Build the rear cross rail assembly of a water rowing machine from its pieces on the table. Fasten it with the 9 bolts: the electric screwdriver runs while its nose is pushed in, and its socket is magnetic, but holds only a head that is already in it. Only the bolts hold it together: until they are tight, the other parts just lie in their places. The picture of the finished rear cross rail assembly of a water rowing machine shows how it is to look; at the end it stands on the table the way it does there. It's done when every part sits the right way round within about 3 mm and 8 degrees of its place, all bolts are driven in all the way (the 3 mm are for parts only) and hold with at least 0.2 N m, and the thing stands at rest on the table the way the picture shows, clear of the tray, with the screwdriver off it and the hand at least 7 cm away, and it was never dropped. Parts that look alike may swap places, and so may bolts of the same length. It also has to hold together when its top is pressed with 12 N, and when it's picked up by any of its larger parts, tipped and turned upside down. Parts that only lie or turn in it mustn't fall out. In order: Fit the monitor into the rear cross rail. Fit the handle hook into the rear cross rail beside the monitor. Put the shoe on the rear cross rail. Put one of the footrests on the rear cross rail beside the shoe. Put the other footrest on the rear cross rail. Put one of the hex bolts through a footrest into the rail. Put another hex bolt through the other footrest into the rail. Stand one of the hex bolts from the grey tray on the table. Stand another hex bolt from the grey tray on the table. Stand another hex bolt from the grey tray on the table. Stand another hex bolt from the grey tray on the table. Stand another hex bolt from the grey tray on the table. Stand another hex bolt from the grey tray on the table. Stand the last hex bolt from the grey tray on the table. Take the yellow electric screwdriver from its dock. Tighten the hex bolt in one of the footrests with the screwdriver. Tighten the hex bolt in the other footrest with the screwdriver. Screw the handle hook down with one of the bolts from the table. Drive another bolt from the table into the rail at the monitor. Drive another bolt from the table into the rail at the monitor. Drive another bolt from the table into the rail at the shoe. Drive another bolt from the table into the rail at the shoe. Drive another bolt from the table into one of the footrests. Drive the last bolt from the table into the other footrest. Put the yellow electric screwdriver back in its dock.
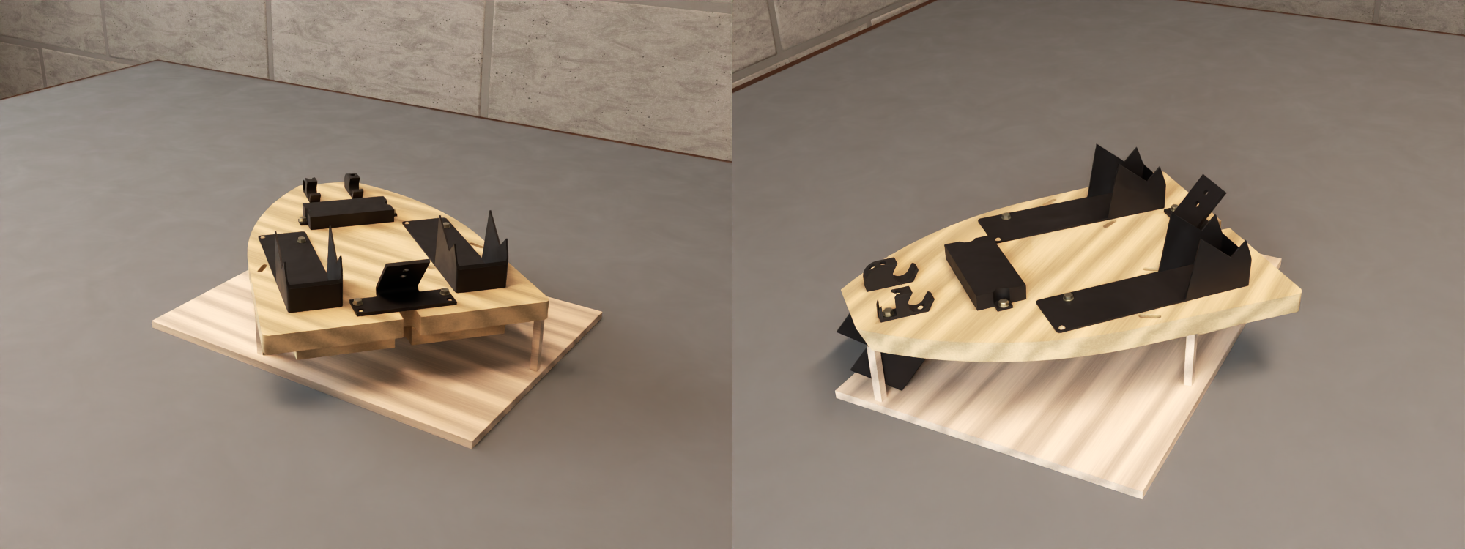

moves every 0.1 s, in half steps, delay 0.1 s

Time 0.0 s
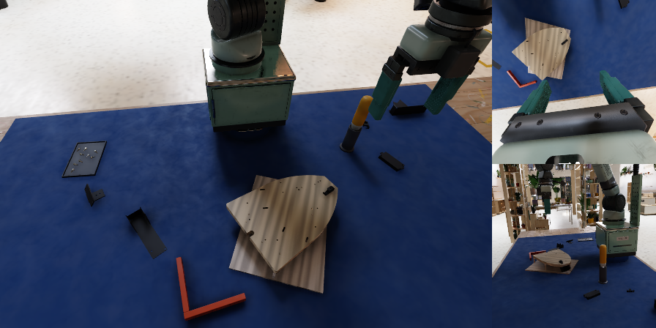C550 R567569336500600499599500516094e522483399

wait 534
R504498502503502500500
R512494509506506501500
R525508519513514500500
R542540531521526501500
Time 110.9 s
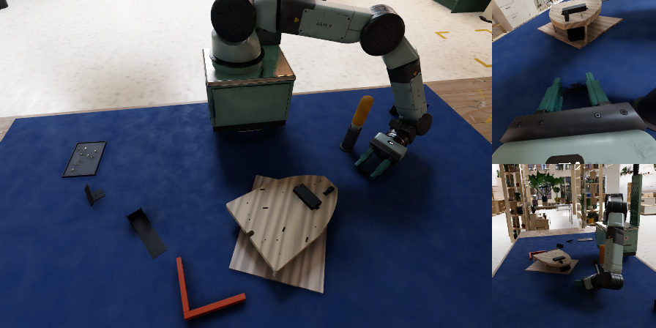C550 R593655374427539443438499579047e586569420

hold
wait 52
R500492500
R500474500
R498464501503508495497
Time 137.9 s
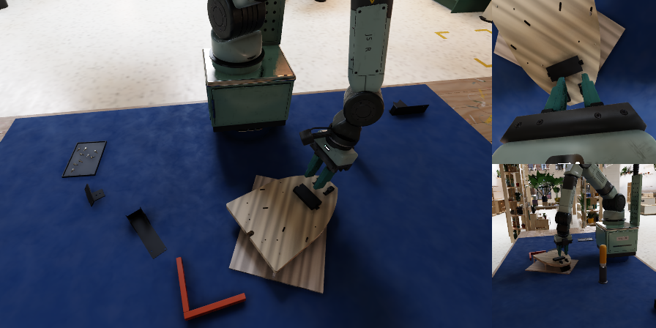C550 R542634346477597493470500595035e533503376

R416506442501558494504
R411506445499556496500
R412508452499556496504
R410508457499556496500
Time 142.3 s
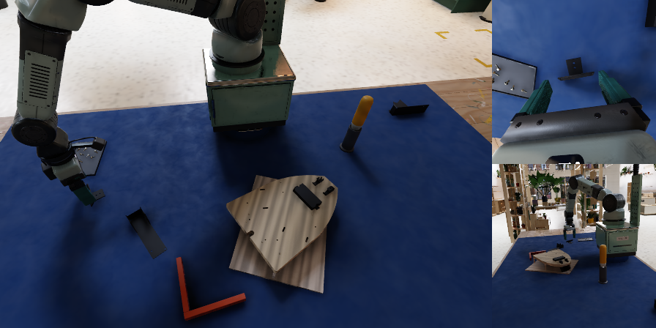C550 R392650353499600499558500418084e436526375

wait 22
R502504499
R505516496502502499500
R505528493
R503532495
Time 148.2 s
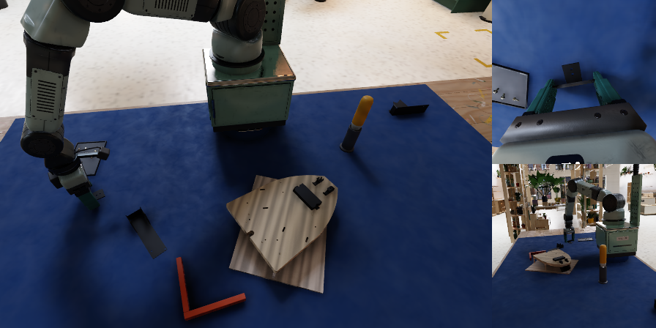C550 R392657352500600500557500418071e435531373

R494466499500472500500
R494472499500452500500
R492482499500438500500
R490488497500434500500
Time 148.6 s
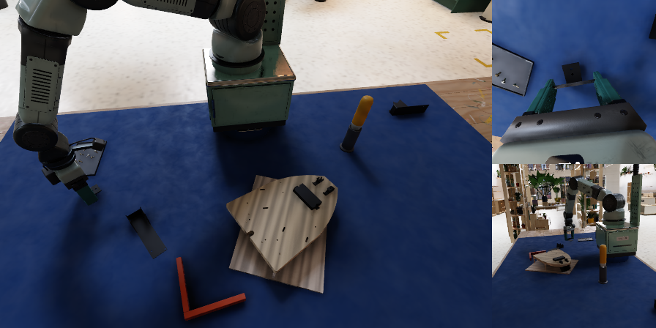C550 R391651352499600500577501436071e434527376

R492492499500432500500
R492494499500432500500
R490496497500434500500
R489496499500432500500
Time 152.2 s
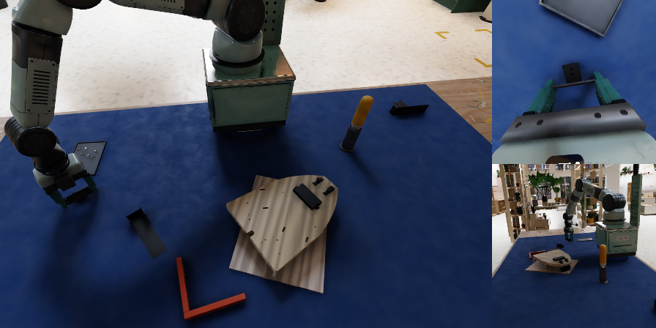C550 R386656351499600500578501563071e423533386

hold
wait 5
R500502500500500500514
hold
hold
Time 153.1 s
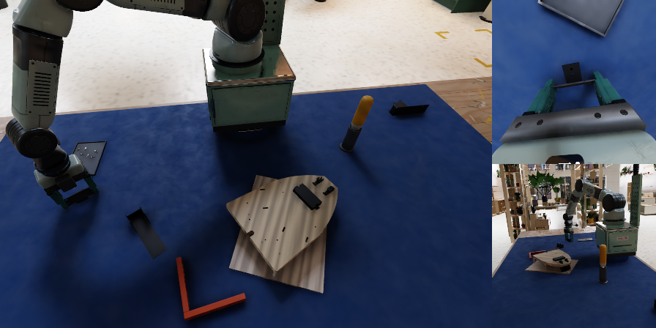C550 R386657351499600500578501563071e423534386

hold
hold
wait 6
Re497502505
hold
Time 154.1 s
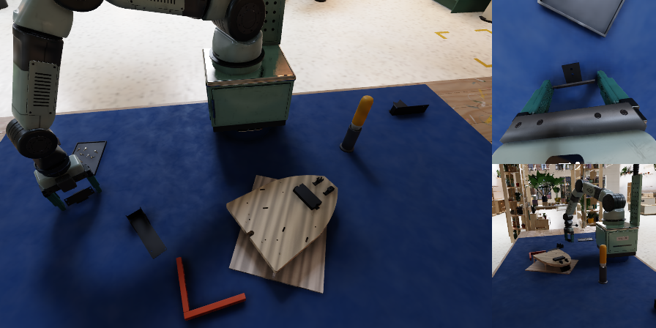C550 R386657351499600500578501563085e423534386

hold
hold
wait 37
R500486500
R500468500
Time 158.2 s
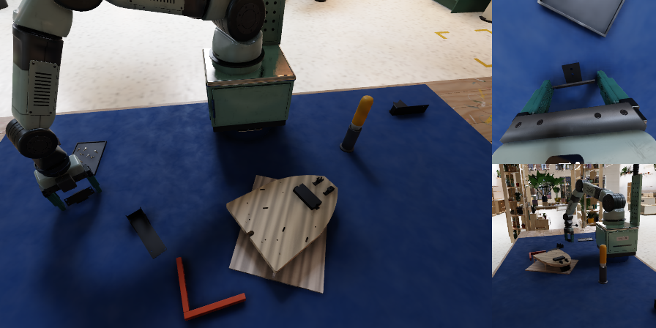C550 R386656351499600500578501563085e423533387

R498456501512500509500
R498454504530500522500
R500464503544500534500
R497480505553500542500
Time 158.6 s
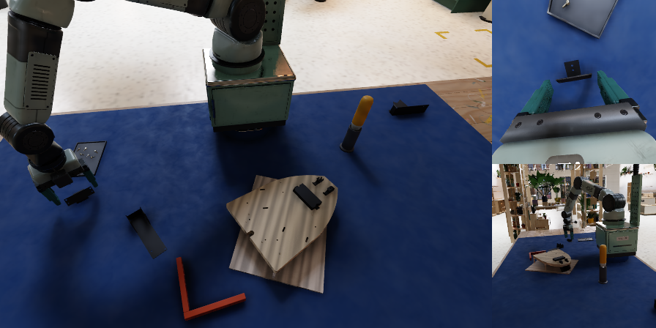C550 R386648351488598514578500563085e435528375

R495488504559500545500
R498490501560498547500
R498492501560500547500
R497496500557500547500
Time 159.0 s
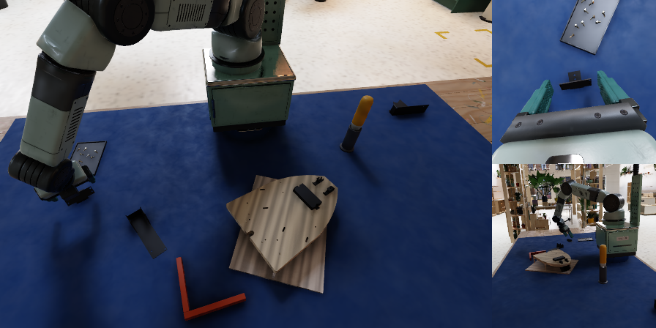C550 R386646352460577550578500563085e455543354

R500506497549498540500
R502516499534498530500
R503518500518500516500
R502510499508500507500
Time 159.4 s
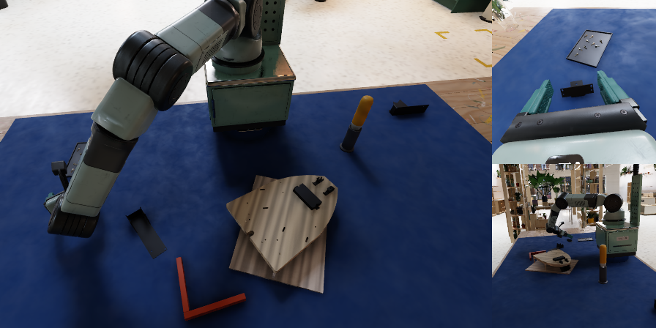C550 R386648352444546569578501563085e464563348

R498502501
hold
hold
hold
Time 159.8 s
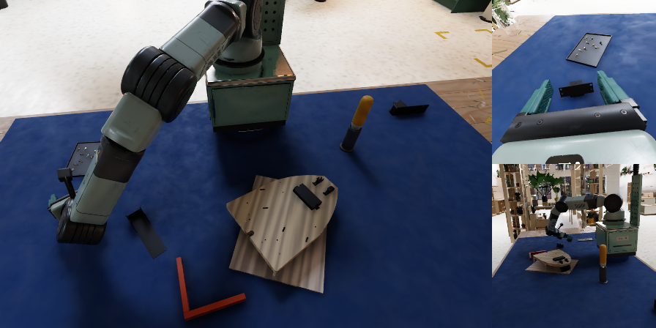C550 R386648352443545569578501563085e464564348

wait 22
R500502500
R500514500
R498526501502500499500
R498532501
R500530500500500500460
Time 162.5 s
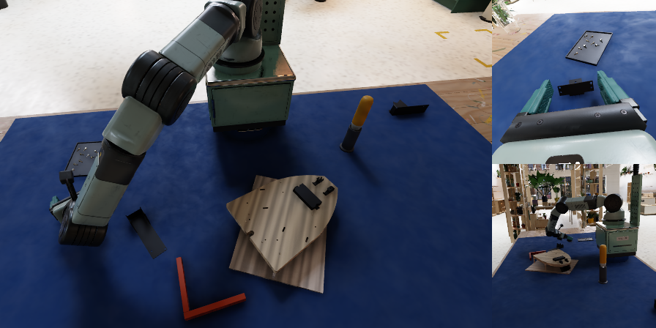C550 R385652352444544570578500563085e463569349

R500520500500500500460
R500506500500500500460
R500500500500500500460
R502500499500500500490
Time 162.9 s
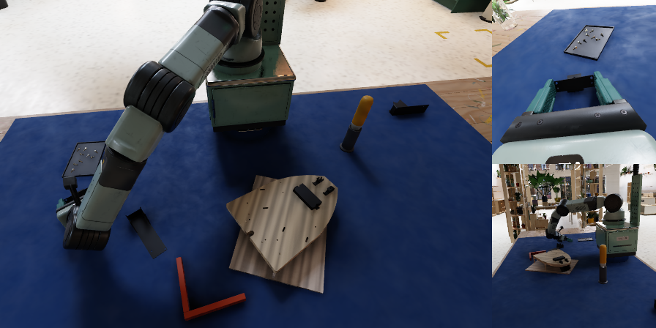C550 R385655352444544570578500563071e462571349

R500500500500500500490
R500500500500500500490
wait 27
R500498500
R500482500496500498500
R502464499492500493500
R503462498477500480500
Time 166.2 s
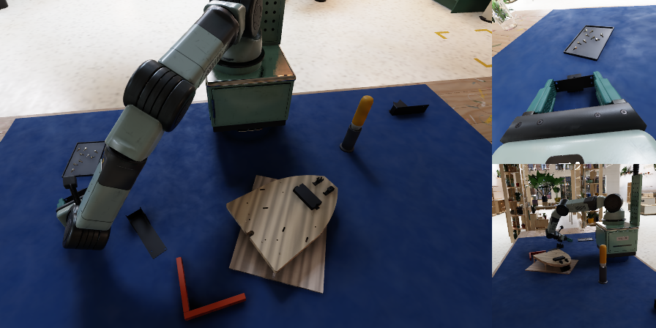C550 R385653352444546569578500563071e463566349

R506470495457500465500
R508482491447500458500
R509492488444500455500
R510500487443500453500
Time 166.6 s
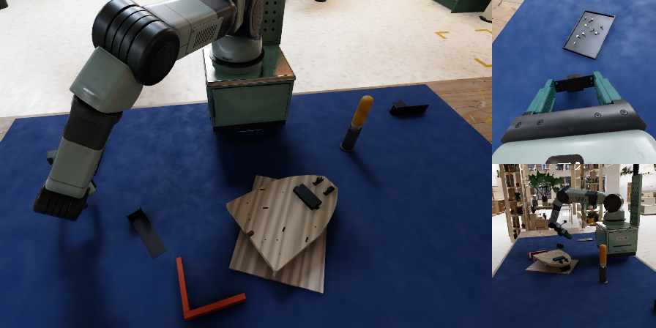C550 R387648350463581546577500563071e452539357

R510502487443500453500
R512502486443502453500
R512502486443502453500
R510502484443500453500
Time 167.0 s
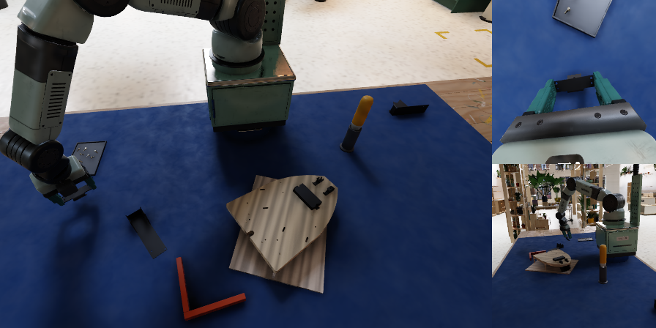C550 R389648348490599513578500563071e431527380

R510500484443500453500
R512500486442500452500
R510498487443500453500
R509500488441500455500
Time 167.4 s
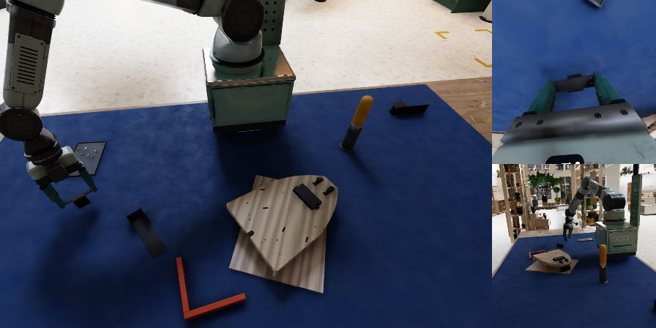C550 R392648345523594473577499564071e411537410

R509502488444502455500
R507512492453502463500
R505520496469500476500
R503522498484500487500
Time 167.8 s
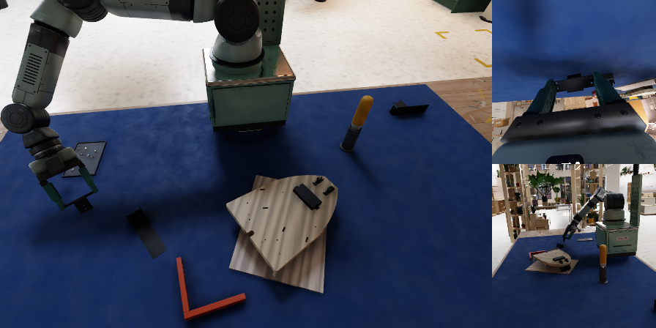C550 R394649343546569444577501563071e404559428

R502516499
R500510500
R501508502
hold
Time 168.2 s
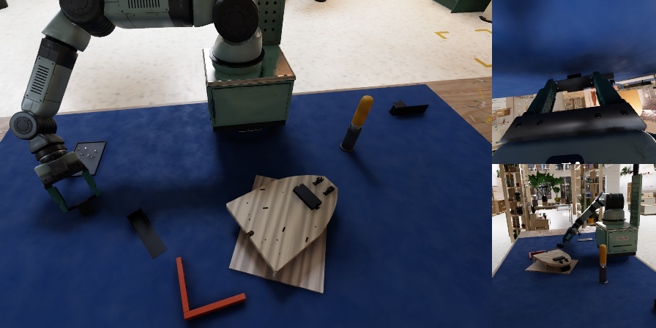C550 R394652343548565441577500563071e404563428

R500502500
hold
hold
hold
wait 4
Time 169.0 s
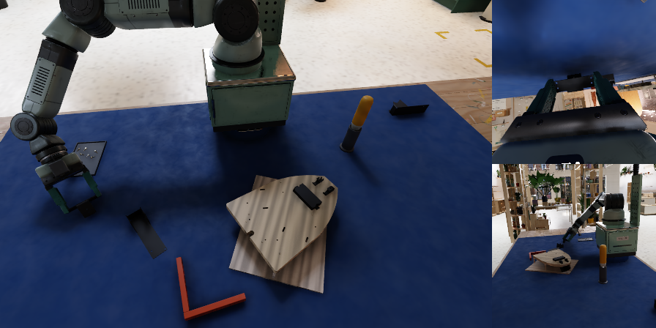C550 R394652343548565441577500563071e404563428

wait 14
R500502500
hold
R502504499
R500506497
R500506500
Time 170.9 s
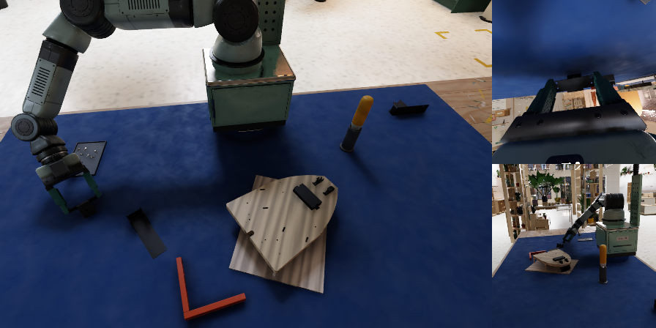C550 R394653342548565441577500563071e404564427

hold
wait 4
R500502500501500502514
hold
hold
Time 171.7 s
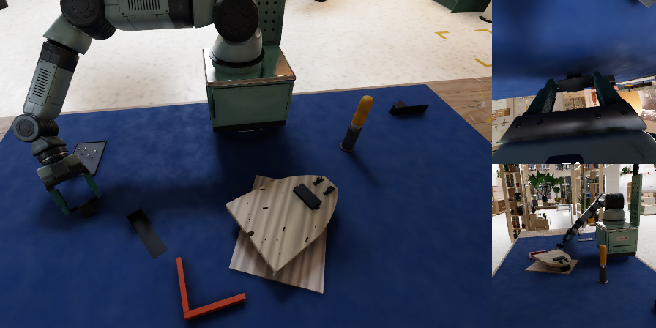C550 R394653342548565441578500563071e404564428

hold
hold
hold
hold
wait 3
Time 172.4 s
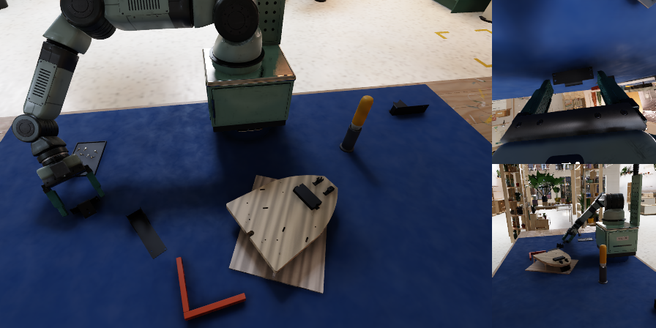C550 R394654342548565441578500563085e404564427

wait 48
R500486500
R500466500500500500494
R500462500514500512500
R500474500535498528488
R502486499552498540500
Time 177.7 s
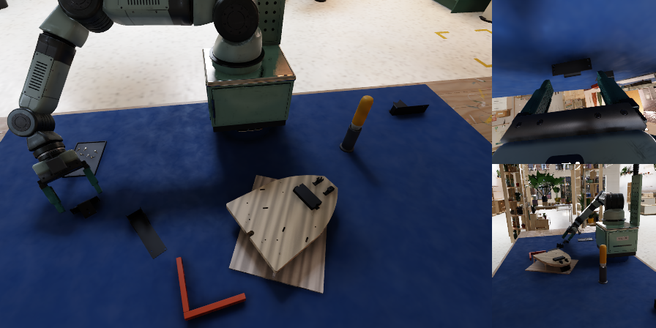C550 R394648342544572446578500563075e405550423

R498498501557500544495
R498500501558500548500
R497502502558500548494
R497500502558500548500
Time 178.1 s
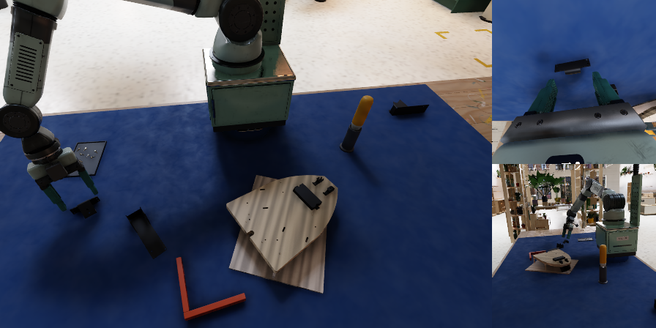C550 R394647343511598487577500563062e421529394

R495498504560500547494
R496496501560500547500
R496496501558500548494
R497494502560500550500
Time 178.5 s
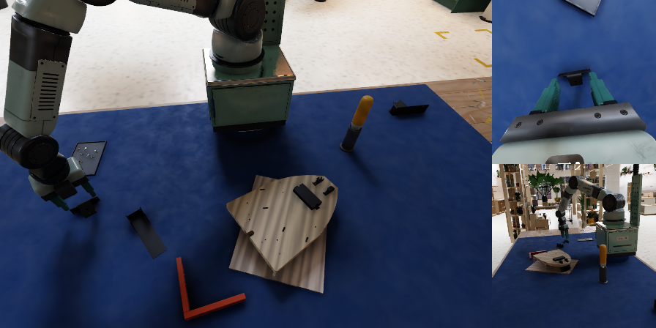C550 R393647343478594528578500563050e445531365

R500492503561500549494
R500494500561498549500
R502496499560498547500
R504504499551500542500
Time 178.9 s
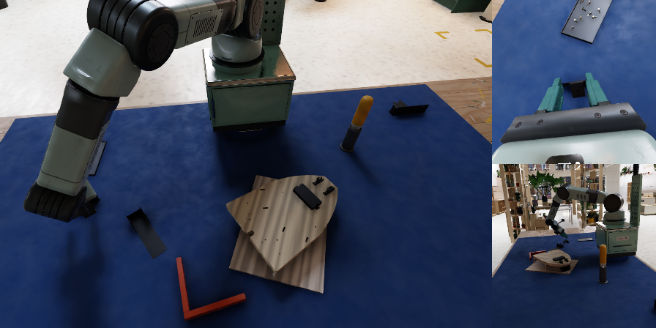C550 R392645343453567558577500563044e464552349

R504514499536500530500
R503516500524500517500
R501510502511500507503
hold
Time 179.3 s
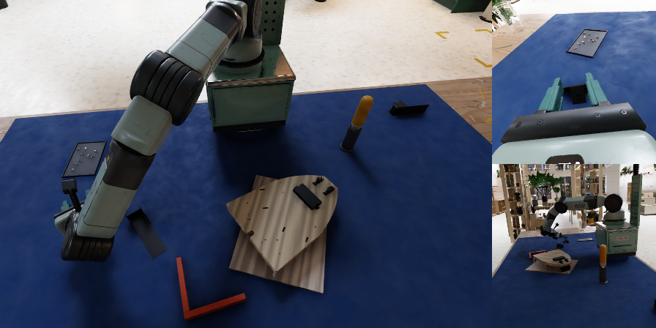C550 R393647343443542570578500563044e468568347

hold
R500502500500500500495
hold
hold
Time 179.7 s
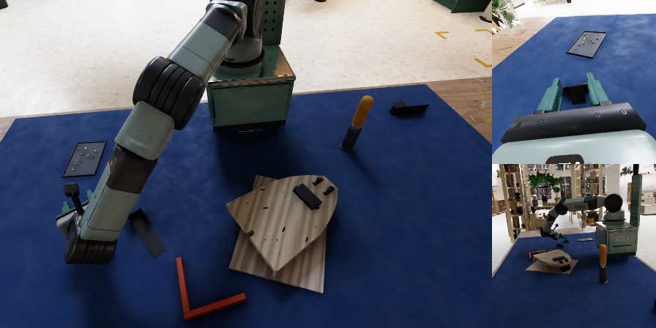C550 R393647343442542570578500563047e468568347

hold
hold
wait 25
R501506502
R501518504
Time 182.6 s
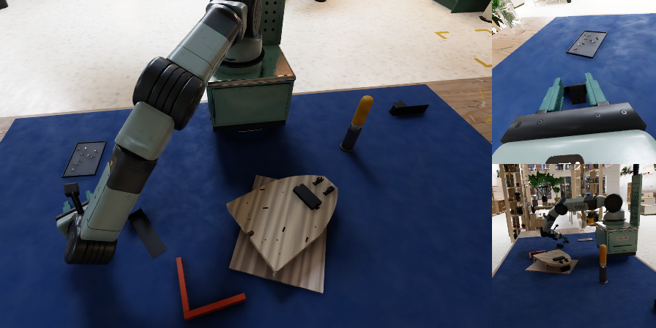C550 R393647343443542570578500563042e468569347

R499530506
R498534504
R498528501502500499460
R500514500500500500460
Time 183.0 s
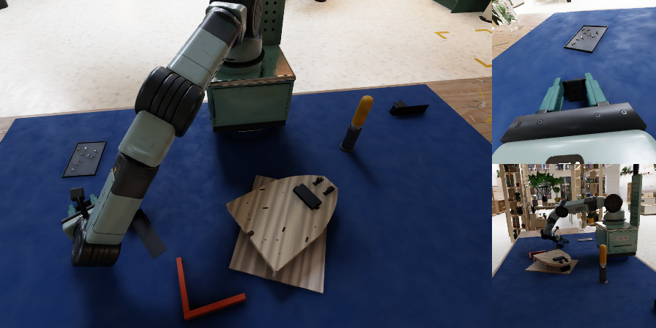C550 R393654344443541571578500563038e466574348

R500504500500500500462
R502502499
hold
hold
hold
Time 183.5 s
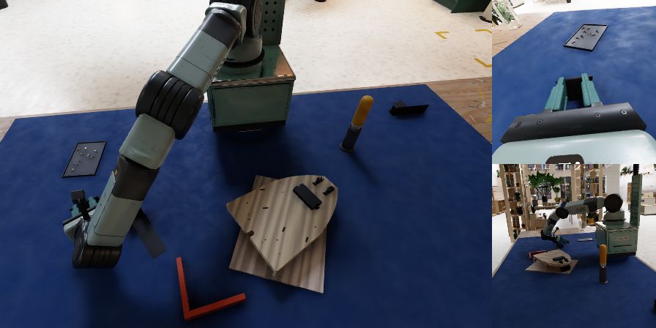C550 R393654344443541571578500563030e466575348

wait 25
R500500500
R502484499
R505464496499502498500
R523444487493510495500
R547436476485518491500
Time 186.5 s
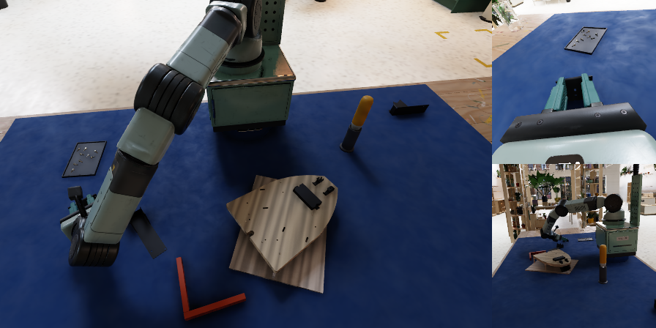C550 R395648343445544571579500561030e467568347

R570444460476528486500
R587462452474534483500
R595480453471536482500
R598490453468538485500
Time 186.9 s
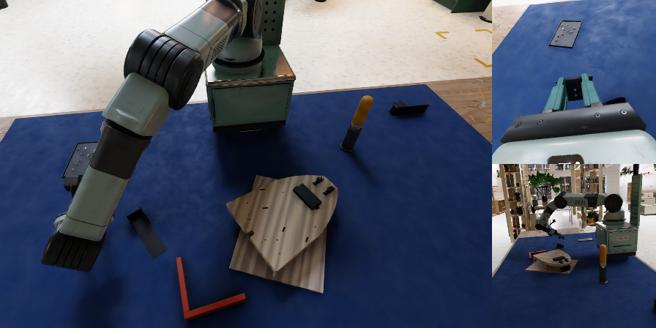C550 R412639333467563571591500542030e468554347

R602494455466540489500
R605498455464540490500
R607498459463540491500
R608498463462542494500
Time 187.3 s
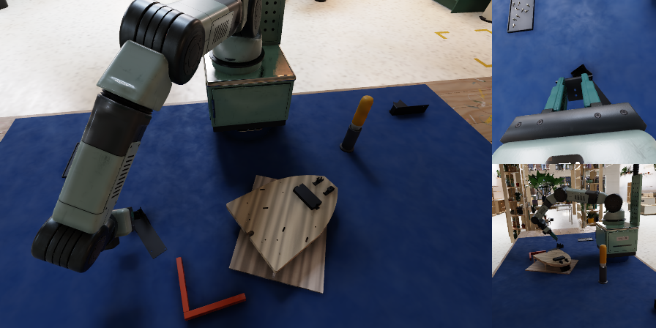C550 R434638324491581558599501514030e471542349

R611498466462542497500
R606498473462540500500
R605496475461540505500
R606494480462542507500
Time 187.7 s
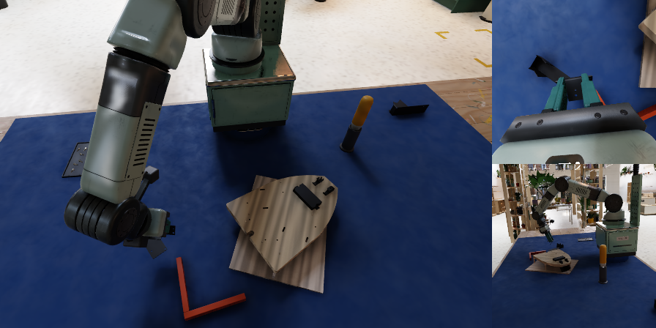C550 R457638318505595532599501484030e479525353

R606492483462542510500
R604492487461542513500
R601490492462542517500
R597490500464542518500
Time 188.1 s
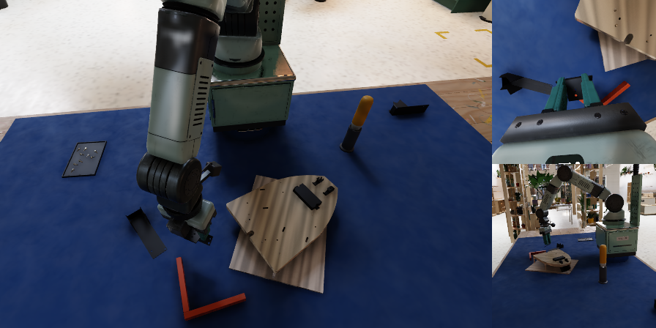C550 R479636315501600504589500454030e494511359

R599492506466542522500
R591494512469542525500
R588494518471542528500e674506549
R579496519474540528500
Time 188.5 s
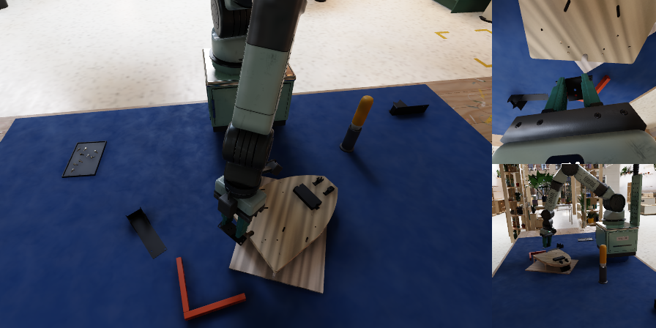C550 R499635318482597482571500429030e524508368

R565506518479532525500
R543518512485520517500
R526524507492512509500
R510518503
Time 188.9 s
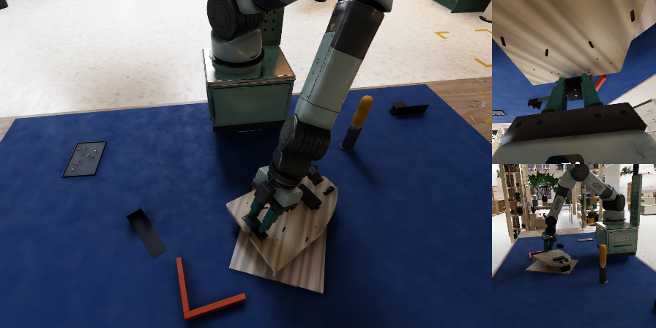C550 R510638321466591476557499418030e550517377

R503512500
R500508500
R500504500
hold
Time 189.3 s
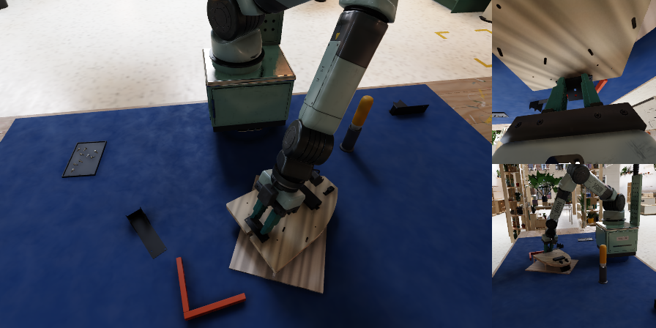C550 R510639321466591476557499418030e551519377

hold
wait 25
R500502500501500502500
R500506500503500500500
R498508501504500499500
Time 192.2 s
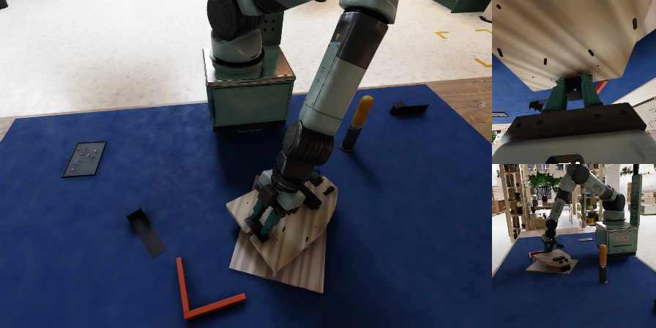C550 R510640321466591476557500418030e551520376

R498506501
R500504500
R500504500
hold
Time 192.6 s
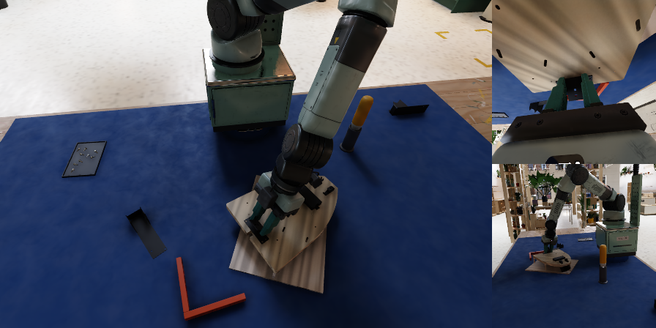C550 R510641321466591478557501418030e551520375

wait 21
R500502500500500500515
R500502500500500500512
hold
hold
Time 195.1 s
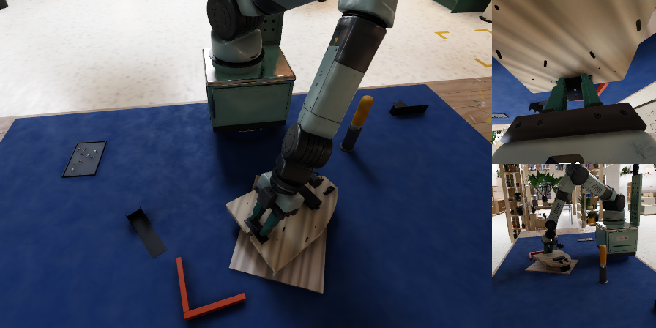C550 R510641321466591477557501418038e551520375

hold
hold
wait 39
R500494500
R500476500
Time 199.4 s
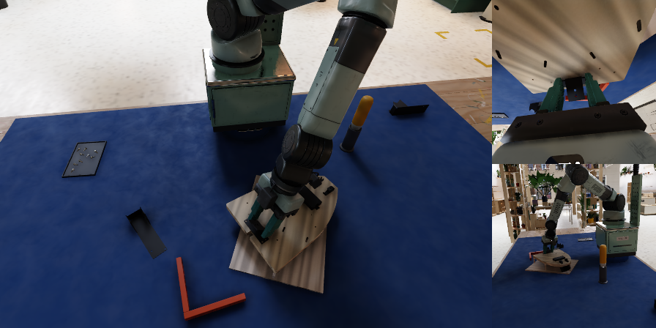C550 R510641321466591477557501418042e551520375

R497456500502498499500
R485436497504492499500
R467430493510482497505
R440448491521462491500
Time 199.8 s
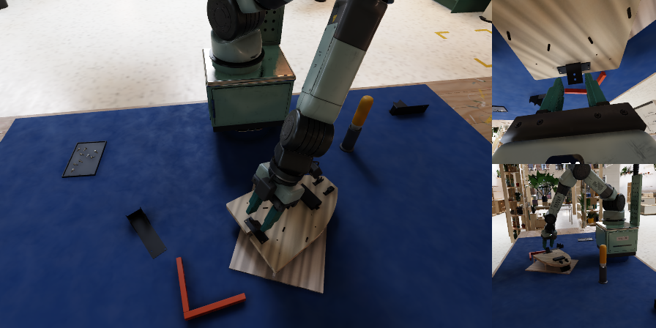C550 R505627320470593479565504424047e544510378

R420472492530448486500
R410484492530444484500
R408492496528442481500
R407498502524442479500
